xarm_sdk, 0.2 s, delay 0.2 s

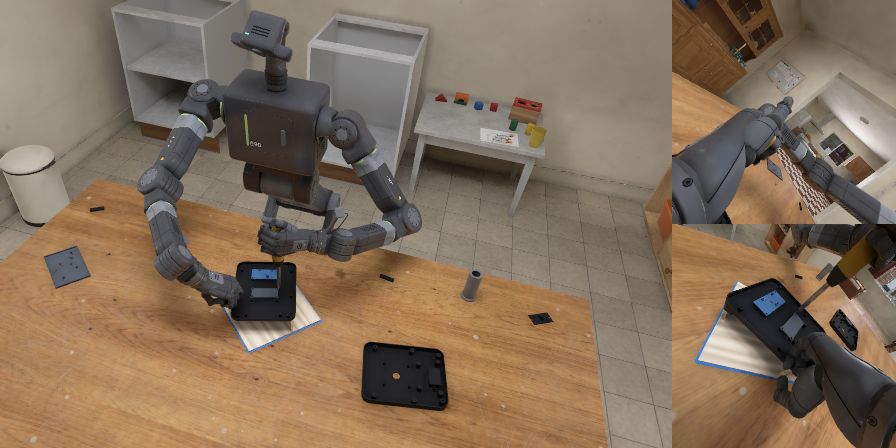R 512 41 58, 0 0 -100, -51 86 0, 3, tips 17 33 106, 18 60 107, 6 44 74, -10 40 66, -21 39 60. L 400 104 282, -26 -96 12, -96 24 -17, 0, tips 66 -95 79, 22 -43 78, 5 -39 76, -11 -40 75, -29 -46 75. Base. Camera 1317 509 1126, -75 -17 -65, -28 96 7
right.set_servo_cartesian([511.5, 41.1, 58.1, 179.8, 0.0, -149.5])
right.set_gripper_position(29)
right.move_thumb(17.2, 33.5, 106.1)
right.move_index(18.2, 59.8, 107.3)
right.move_middle(6.2, 43.7, 74.0)
right.move_ring(-9.9, 40.3, 65.8)
right.move_little(-21.1, 38.8, 59.8)
left.set_servo_cartesian([400.4, 103.8, 281.5, -54.8, -78.1, 130.1])
left.set_gripper_position(0)
left.move_thumb(66.1, -94.8, 79.4)
left.move_index(21.6, -43.0, 78.5)
left.move_middle(4.7, -39.3, 76.3)
left.move_ring(-11.2, -39.6, 75.3)
left.move_little(-28.8, -45.9, 74.5)
base.move(0.0, 0.0, 0.0)

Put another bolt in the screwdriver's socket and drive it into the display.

right.set_servo_cartesian([511.3, 41.4, 55.8, 180.1, 0.0, -149.5])
right.set_gripper_position(47)
right.move_thumb(17.3, 32.8, 106.7)
right.move_index(17.1, 65.1, 109.9)
right.move_middle(6.1, 43.8, 74.2)
right.move_little(-20.9, 38.8, 59.9)
left.set_servo_cartesian([398.0, 101.4, 280.4, -58.5, -76.9, 134.3])
left.move_thumb(64.8, -95.7, 80.0)
left.move_index(21.8, -42.7, 74.1)
left.move_middle(4.7, -39.8, 70.8)
left.move_ring(-11.3, -40.5, 71.0)
left.move_little(-28.9, -45.5, 72.9)
base.move(0.1, 0.2, 0.0)
